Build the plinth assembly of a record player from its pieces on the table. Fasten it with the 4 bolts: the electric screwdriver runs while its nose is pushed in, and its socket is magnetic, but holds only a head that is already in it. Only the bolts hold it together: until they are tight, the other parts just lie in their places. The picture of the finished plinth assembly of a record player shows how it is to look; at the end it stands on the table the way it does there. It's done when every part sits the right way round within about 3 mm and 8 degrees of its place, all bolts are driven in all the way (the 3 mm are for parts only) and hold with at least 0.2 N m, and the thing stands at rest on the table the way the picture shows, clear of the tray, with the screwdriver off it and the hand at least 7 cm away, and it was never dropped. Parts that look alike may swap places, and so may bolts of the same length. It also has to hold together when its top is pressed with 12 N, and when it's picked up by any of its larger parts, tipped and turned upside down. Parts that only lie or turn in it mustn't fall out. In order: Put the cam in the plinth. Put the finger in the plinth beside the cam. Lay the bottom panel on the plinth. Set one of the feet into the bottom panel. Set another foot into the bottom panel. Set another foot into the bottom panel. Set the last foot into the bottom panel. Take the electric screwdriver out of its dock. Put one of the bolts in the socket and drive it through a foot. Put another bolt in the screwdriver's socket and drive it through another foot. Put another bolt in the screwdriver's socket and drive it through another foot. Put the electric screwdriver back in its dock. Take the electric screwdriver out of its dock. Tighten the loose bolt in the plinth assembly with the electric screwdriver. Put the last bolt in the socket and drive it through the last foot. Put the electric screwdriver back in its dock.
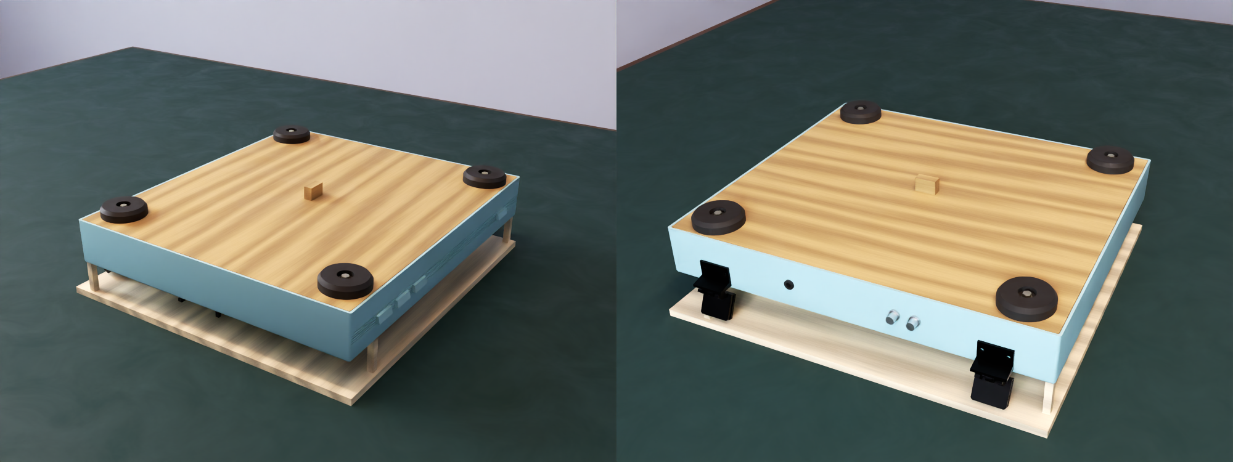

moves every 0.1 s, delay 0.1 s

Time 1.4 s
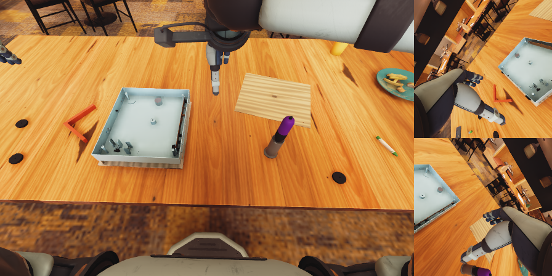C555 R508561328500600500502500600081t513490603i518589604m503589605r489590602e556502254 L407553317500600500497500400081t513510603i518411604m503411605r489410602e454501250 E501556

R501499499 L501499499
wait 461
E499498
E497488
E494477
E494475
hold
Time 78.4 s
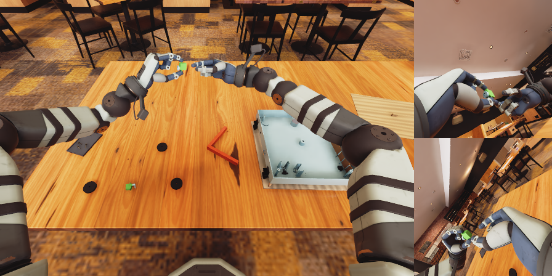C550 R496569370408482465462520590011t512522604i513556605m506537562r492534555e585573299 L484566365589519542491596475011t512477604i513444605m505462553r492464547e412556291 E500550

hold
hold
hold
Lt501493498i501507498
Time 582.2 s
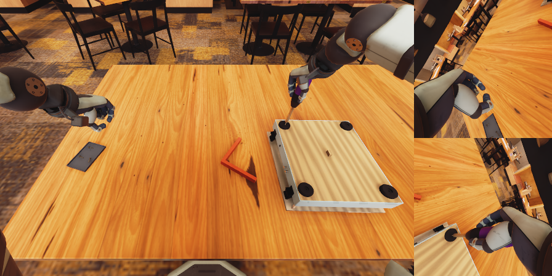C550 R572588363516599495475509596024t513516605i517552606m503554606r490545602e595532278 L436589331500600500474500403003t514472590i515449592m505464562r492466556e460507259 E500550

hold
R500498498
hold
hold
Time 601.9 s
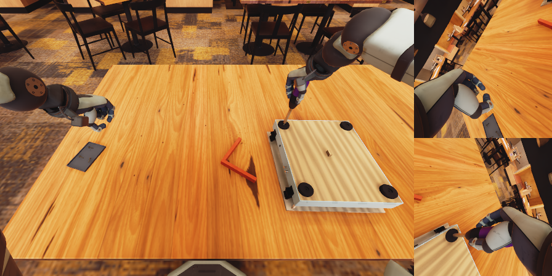C550 R571590363516599495475509596024t513516605i518551606m504554606r489545602e595532278 L436589331500600500474500403003t514472590i515449592m505464562r492466556e460507259 E500550

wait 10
Rt499522494
hold
hold
R501497499
R501498499
R500500499
R499501498
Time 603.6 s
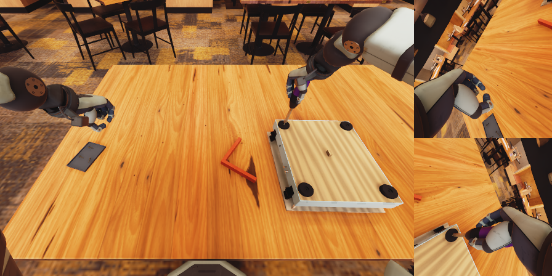C550 R572589363516599495475509596024t513516605i518552606m504554606r489545602e595532278 L436589331500600500474500403003t514472590i515449592m505464562r492466556e460507259 E500550

R499501498
hold
R500501499
R500500499
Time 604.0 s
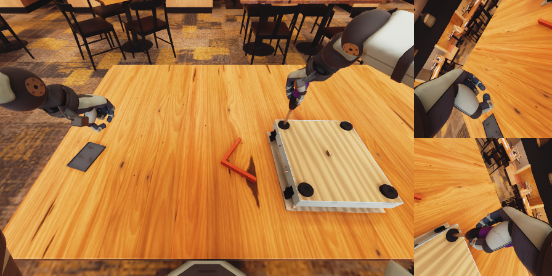C550 R572590363516599495475509596024t513516605i518551606m504554606r489545602e595533278 L436589331500600500474500403003t514472590i515449592m505464562r492466556e460507259 E500550

R499498499
hold
hold
hold
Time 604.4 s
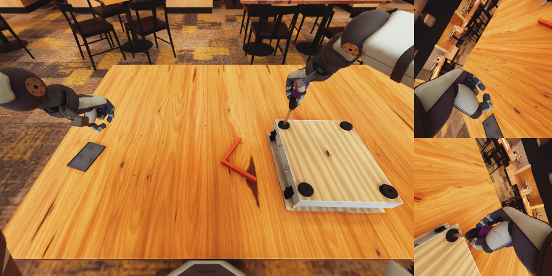C550 R572591363516599495475509596024t513516605i518551606m504554606r489545602e595533278 L436589331500600500474500403003t514472590i515449592m505464562r492466556e460507260 E500550

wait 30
Rt498522494
hold
hold
Rt499522494
hold
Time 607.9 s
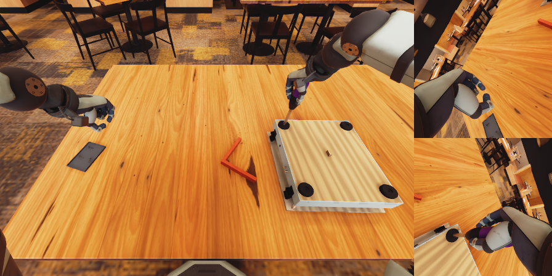C550 R572591363516599495475509596024t513516604i518551605m504554606r489545602e595533278 L436589331500600500474500403003t514472590i515449592m505464562r492466556e460507259 E500550

Ri499490496
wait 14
Rt500522494
hold
hold
hold
R500499499
R500500499
R500502499
Ri499490497
R500503499
R500503499
hold
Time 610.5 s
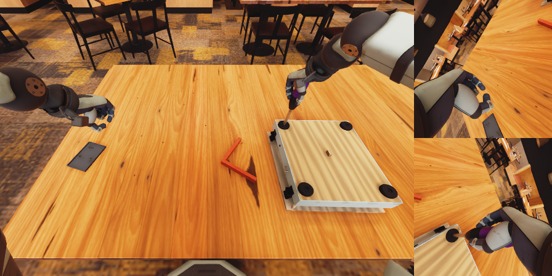C550 R572591363516599495475509596024t513516604i518551605m504554606r489545602e595533279 L436589332500600500474500403003t514472590i515449592m505464562r492466556e460507260 E500550

Rr501499500
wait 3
R500503499t501529491i499487495m500488495
R500507499t503538484i498481492m500485493r500498499
R500509499t503539484
R501510498t503541482i500479491m502483492r500495498
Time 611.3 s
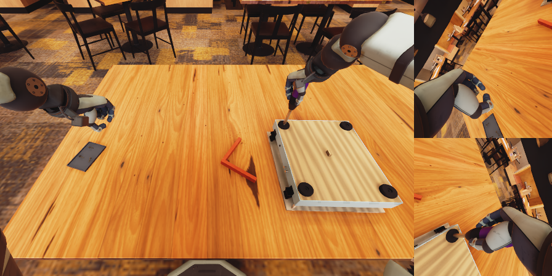C550 R572591363516599495475508596023t513516604i517551605m503553605r490545602e595533279 L436589332500600500474500403003t514472590i515449592m505464562r492466556e460507260 E500550

R502510498
R502510499t500540482i504477491
R502511499i503478491
hold
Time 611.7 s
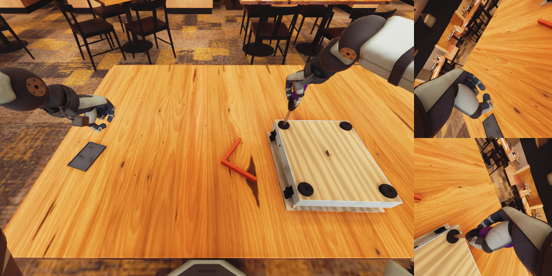C550 R571592364516599496475508596023t515516604i514551605m506553605r489543601e596534280 L436589332500600500474500403003t514472590i515449592m505464562r492466556e460507261 E500550

R502512498t500541482m498484493
hold
Rt504541483i501477489m498486494
hold
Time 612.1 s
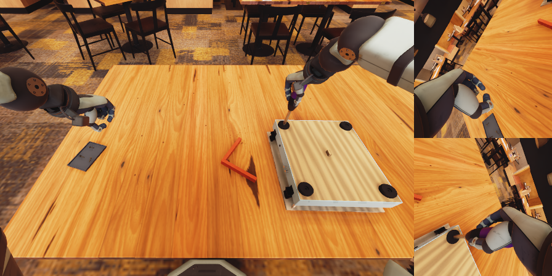C550 R571592364516599496475508596023t514516604i516550606m505553605r489543601e596534280 L436589332500600500474500403003t514472590i515449592m505464562r492466556e460508261 E500550

hold
Rt503541483
R503512498
hold
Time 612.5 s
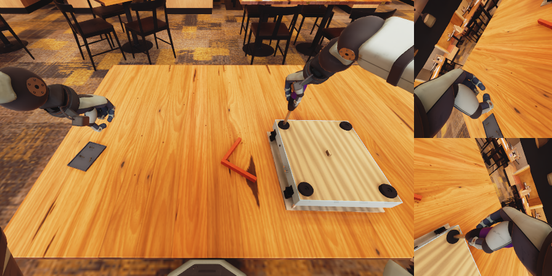C550 R571592364516599496475508596023t514516604i516550606m504553605r489543601e595534280 L436589332500600500474500403003t514472590i515449592m505464562r492466556e460507261 E500550

hold
hold
hold
hold
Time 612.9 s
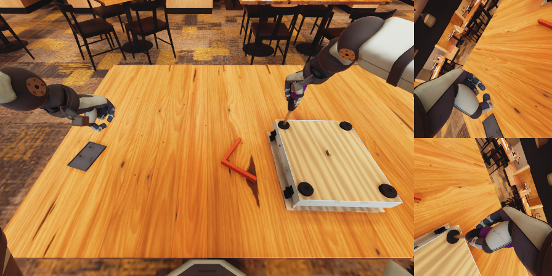C550 R571593364516599496475508596023t514516604i516550606m504553605r489543601e596534280 L436589332500600500474500403003t514472590i515449592m505464562r492466556e460507261 E500550

hold
R503512498
hold
hold
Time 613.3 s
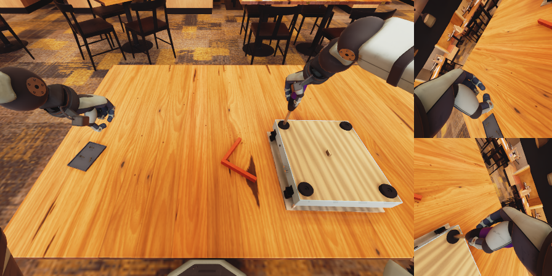C550 R571593364516599496475508596023t514516604i516550606m504553605r489543601e596534280 L436589332500600500474500403003t514472590i515449592m505464562r492466556e460507261 E500550

hold
hold
hold
R503512498
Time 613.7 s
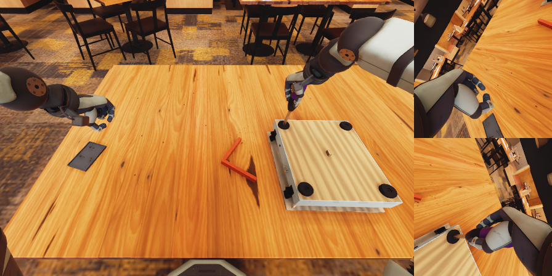C550 R571593364516599496475508596023t514516604i516550606m504553605r489543601e596534280 L436589332500600500474500403003t514472590i515449592m505464562r492466556e460507261 E500550

hold
hold
hold
R502512498
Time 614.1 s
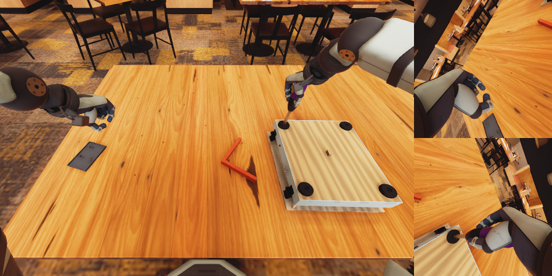C550 R571593364516599496475508596023t514516604i516550606m504553605r489543601e596534280 L436589332500600500474500403003t514472590i515449592m505464562r492466556e460507261 E500550

hold
hold
R503512498
hold
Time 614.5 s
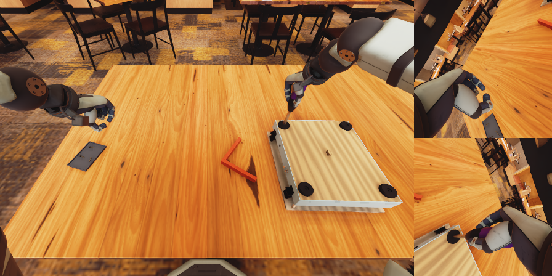C550 R571593364516599496475508596023t514516604i516550606m504553605r489543601e596534280 L436589332500600500474500403003t514472590i515449592m505464562r492466556e460507261 E500550

hold
hold
hold
R502512498
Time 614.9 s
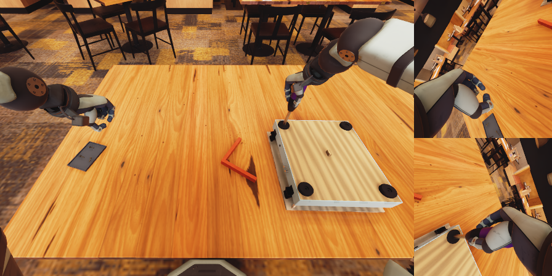C550 R571593364516599496475508596023t514516604i516550606m504553605r489543601e596534280 L436589332500600500474500403003t514472590i515449592m505464562r492466556e460507261 E500550

hold
hold
R503512499
hold
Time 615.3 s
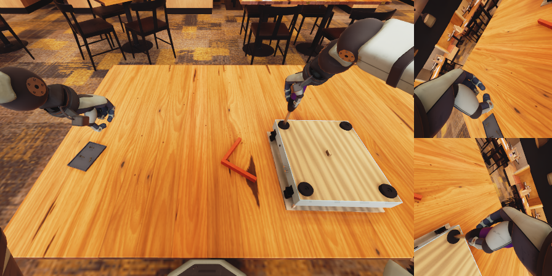C550 R571593364516599496475508596023t514516604i516550606m504553605r489543601e596534280 L436589332500600500474500403003t514472590i515449592m505464562r492466556e460507261 E500550

R503512498
hold
hold
hold
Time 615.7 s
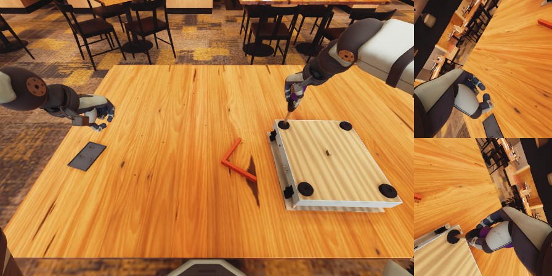C550 R571593364516599496475508596023t515516604i516550606m504552605r489543601e596534280 L436589332500600500474500403003t514472590i515449592m505464562r492466556e460507261 E500550

R502512498
hold
hold
hold
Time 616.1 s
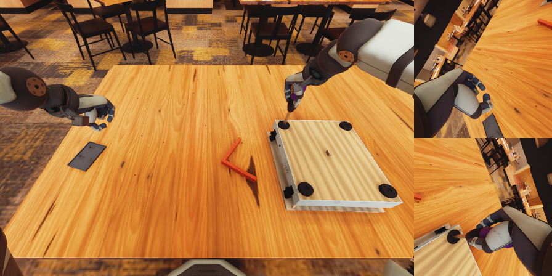C550 R571593364516599496475508596023t515516604i516550605m504552605r489543601e596534280 L436589332500600500474500403003t514472590i515449592m505464562r492466556e460507261 E500550

hold
hold
R503512498
hold
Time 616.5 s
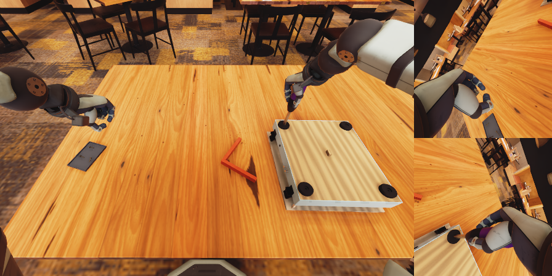C550 R571594364516599496475508596023t514515604i516549605m504552605r489543601e596534280 L436589332500600500474500403003t514472590i515449592m505464562r492466556e460507261 E500550

Ri500479490
Rt507542483m499487495
R505512499t509543483
hold
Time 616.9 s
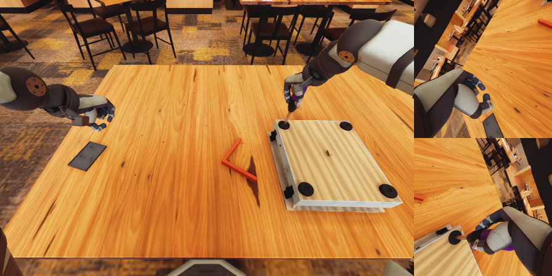C550 R571594364515599496473508596022t507514604i517544604m505551605r489546603e596534280 L437589332501600500474500403003t514472590i515449592m505464562r492466556e460507261 E500550

hold
hold
hold
hold
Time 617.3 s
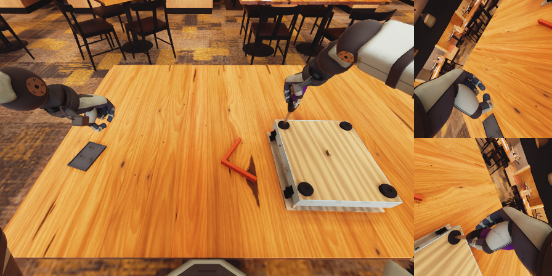C550 R571594364515599496474508596021t513515605i517546605m503551605r489544602e596534280 L436589332501600500474500403003t514472590i515449592m505464562r492466556e460507261 E500550

hold
Rt504542483
hold
hold
hold
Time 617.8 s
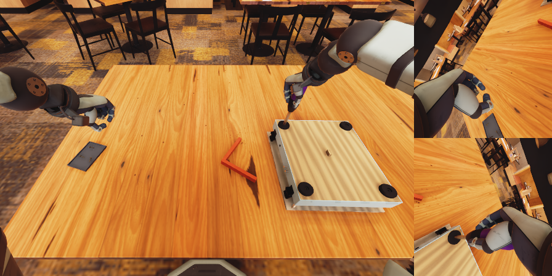C550 R571594364515599496474508596021t513515605i517546605m503551605r489544602e596534280 L436589332501600500474500403003t514472590i515449592m505464562r492466556e460508261 E500550

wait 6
Rt503540485i499483492m501488495
R504507498t503536488i499485493m501489496
R504503498t502533489i499487494m501490496r501497499
Rt501531490i498488494
Rt500528491i496490495
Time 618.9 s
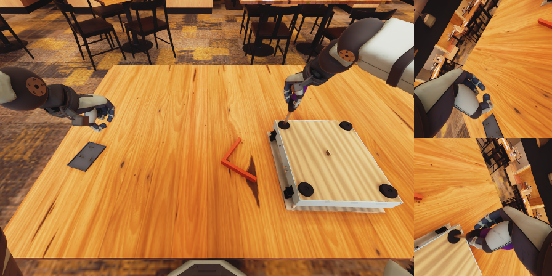C550 R571593363515599495474508596021t515516605i519546605m503552606r489544602e596534279 L436589332500600500474500403003t514472590i515449592m505464562r492466556e460507260 E500550

Rt499527493i498488495m500490496
Rt499526493
Rt499525493i499488495
hold
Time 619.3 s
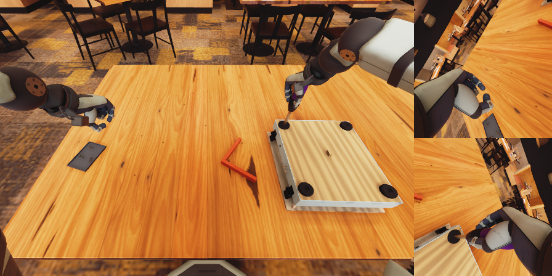C550 R571593363515599496475508596021t515516605i517548605m502552606r489544602e596534279 L436589332500600500474500403003t514472590i515449592m505464562r492466556e460507260 E500550

Rt498525493m501491496
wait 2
Rt498524493
Rt498524494
Rt497524494
Ri500489496
hold
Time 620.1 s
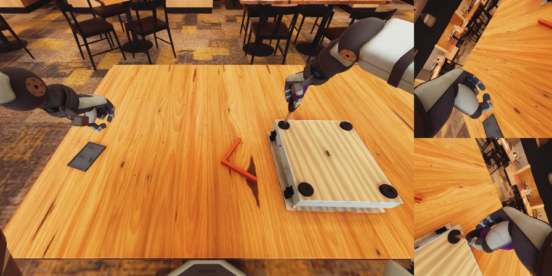C550 R571593363515599496475508596022t515515605i517547605m503552606r489544602e596534279 L436589332500600500474500403003t514472590i515449592m505464562r492466556e460507260 E500550

hold
hold
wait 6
Rt497525494
hold
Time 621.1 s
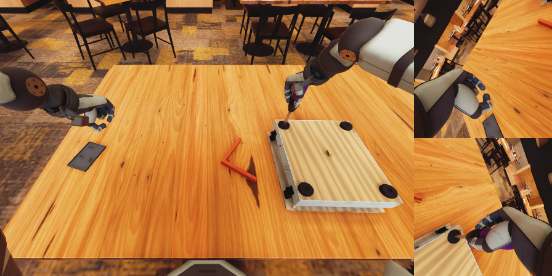C550 R571593363515599496475508596022t514515605i519547605m503552606r489544602e596534279 L436589332500600500474500403003t514472590i515449592m505464562r492466556e460507260 E500550

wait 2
Rt497521495i498491497m501492497
Rt499509499i499496499m501497499r500499499
Rt500499500i501500500m499500500r500501500
Ri501500500m500501500
Ri500501500r500501500
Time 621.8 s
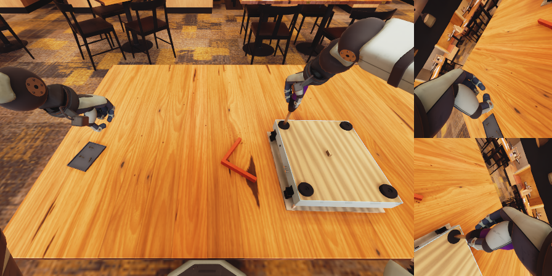C550 R571593363515599496475508596024t514513605i519547605m503553606r489545602e596534279 L436589332500600500474500403003t514472590i515449592m505464562r492466556e460507260 E500550

Rt499500500i500501500m500501500r500501500
Rt499498500i500503500m500502500r500503500
Rt499496499i500508499m500508499r500508500
Rt498495499i499516499m500510499r501510500
Rt498494499i498517500m500511500r500518500
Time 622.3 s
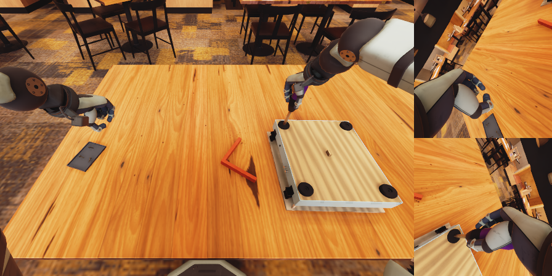C550 R572593363515599496475508596030t514511605i519551605m503556606r489548602e596534279 L436589332500600500474500403003t514472590i515449592m505464562r492466556e460507260 E500550

Rt498494499m500508500
Rr500512500
Rt499499500
R501502498t500502500
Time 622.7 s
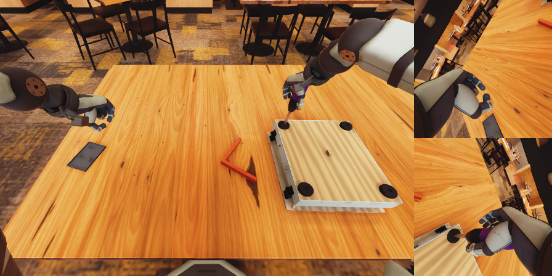C550 R572593363516599496475508596050t512505604i518567605m503567605r489566602e596534279 L436589332500600500474500403003t514472590i515449592m505464562r492466556e460507260 E500550

R501498498
R501494498t500503500
R500491499
R499491499t500501501
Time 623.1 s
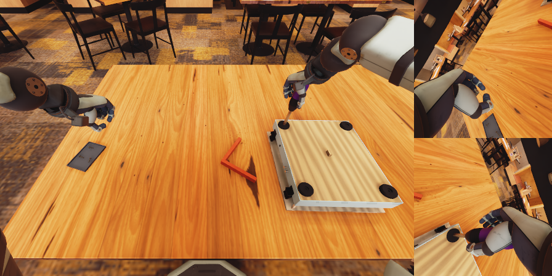C550 R572592363516599495475509596049t512506604i517568605m503568605r490568602e595533279 L436589332500600500474500403003t514472590i515449592m505464562r492466556e460507260 E500550

Rt501502500
hold
Rt500503500
R500500499
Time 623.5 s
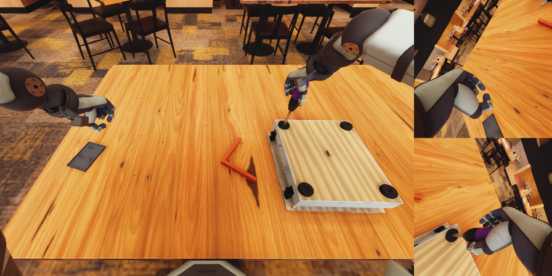C550 R572590363516599495475509596047t513509604i517568605m503568605r490568602e595532278 L436589331500600500474500403003t514472590i515449592m505464562r492466556e460507260 E500550

hold
Rt500501500
hold
hold
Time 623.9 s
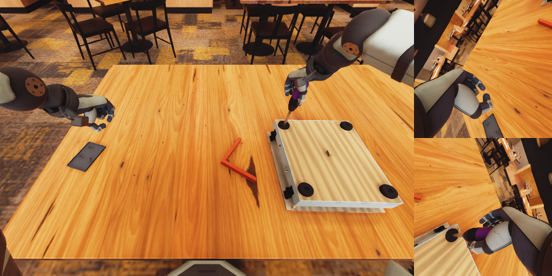C550 R572590363516599495475509596045t512510604i517568605m503568605r490568602e595532278 L436589331500600500474500403003t514472590i515449592m505464562r492466556e460507260 E500550

hold
hold
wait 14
R500500498
R501503498501500498500
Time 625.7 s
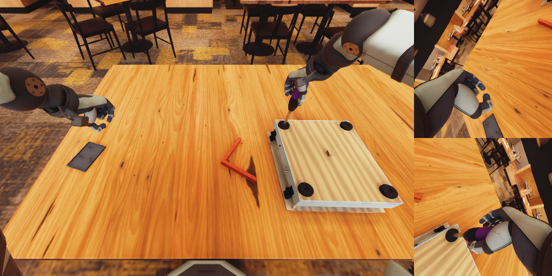C550 R572590363516599495475509596044t512511604i517568605m503568605r490568602e595532278 L436589331500600500474500403003t514472590i515449592m505464562r492466556e460507260 E500550

R502506498501500497500
R501507498
R500506498
R500504499
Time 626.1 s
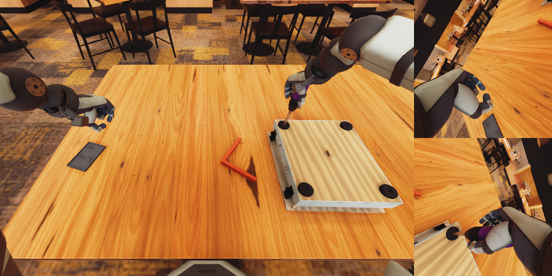C550 R572593363518598496475509596044t512511604i517568605m503568605r490568602e595533278 L436589331500600500474500403003t514472590i515449592m505464562r492466556e460507260 E500550

hold
R500502499
Ri500497500m501497500r500497500
Ri500495500m501495500r500495500
Rr500495500
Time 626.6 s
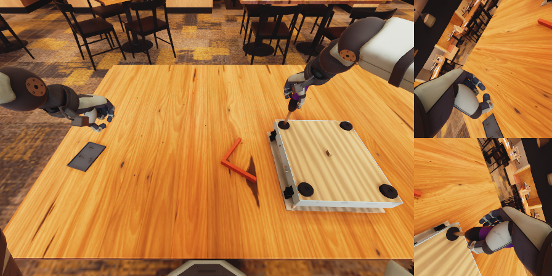C550 R572593363518598496475508596043t512511604i517567605m503566605r490567602e595533279 L436589332500600500474500403003t514472590i515449592m505464562r492466556e460507260 E500550

Ri500495500m500495500r500495500
Ri500495500m500495500r500494500
Ri500495500m500495500r500494500
Ri500495500m500495500r500494500
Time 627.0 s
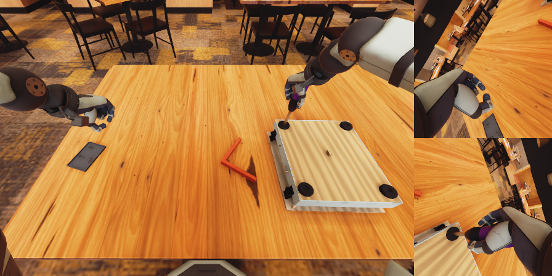C550 R572593363518598496475508596037t513511604i517560605m504560605r490560602e595533279 L436589332500600500474500403003t514472590i515449592m505464562r492466556e460507260 E500550

Ri500495500m500495500r500494500
Ri500495500m500495500r500494500
Ri500495500m500495500r500494500
Ri500495500m500499500r500494500
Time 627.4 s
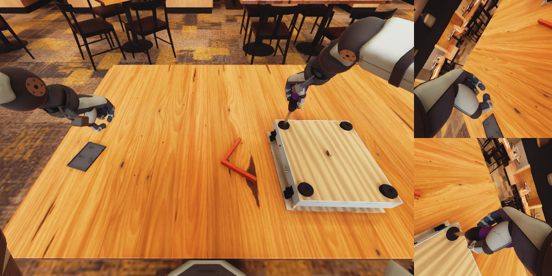C550 R572593363518598496475508596031t513511604i517555605m504555605r490553603e595533279 L436589332500600500474500403003t514472590i515449592m505464562r492466556e460507260 E500550

Rt500505500i500498499r500497500
Rt501513499i500495498m500497499
Rt501520497i500491497m500495498
Rt501520496i500489496m500493497
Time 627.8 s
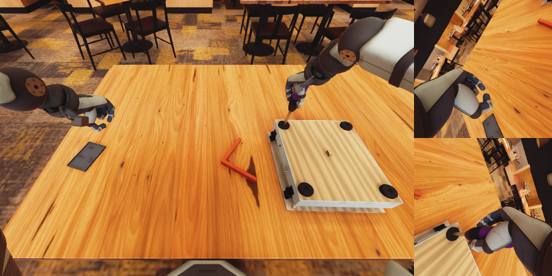C550 R572593363518598496475508596027t513514604i518553605m504554605r490549603e595533279 L436589332500600500474500403003t514472590i515449592m505464562r492466556e460507260 E500550

Rt501521495i499487496m500491497r500499500
Ri499486496r500497500
Ri499487496
hold
hold
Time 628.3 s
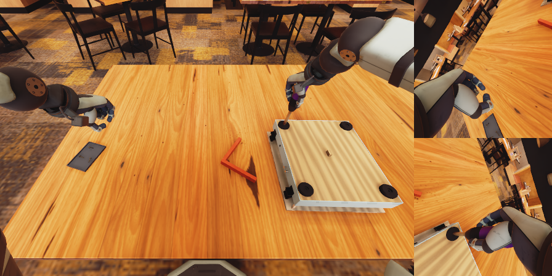C550 R572593363518598496475508596025t513515604i518553606m503553606r490547603e595533279 L436589332500600500474500403003t514472590i515449592m505464562r492466556e460507260 E500550

hold
hold
hold
Rt500521495
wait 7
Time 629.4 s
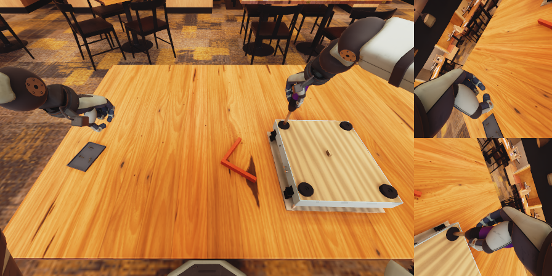C550 R572593363518598496475508596025t513515604i518553606m503553606r490546603e595533279 L436589332500600500474500403003t514472590i515449592m505464562r492466556e460507260 E500550

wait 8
R500498499t500521495
R500494499
R500490499
R499485499
R499487498
